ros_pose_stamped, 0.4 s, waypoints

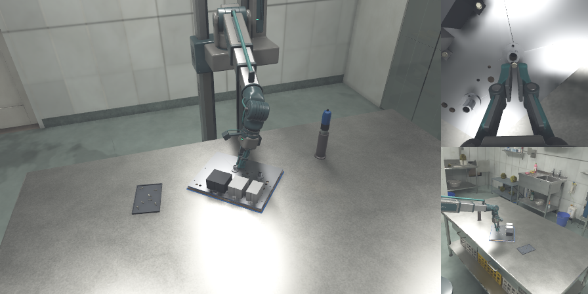R 697 -158 42, 1 -27 -96, -100 -5 0, 6. Base. Camera 1682 -464 831, -80 19 -57, 25 97 -4
pose: {position: {x: 0.6975, y: -0.1577, z: 0.0421}, orientation: {x: 0.717, y: -0.683, z: 0.098, w: 0.095}}
gripper: {position: 0.0064}
base: {forward: 0.0000, left: 0.0000, turn_left: 0.000}

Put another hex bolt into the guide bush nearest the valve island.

pose: {position: {x: 0.6974, y: -0.1577, z: 0.0352}, orientation: {x: 0.717, y: -0.683, z: 0.098, w: 0.095}}
gripper: {position: 0.0061}
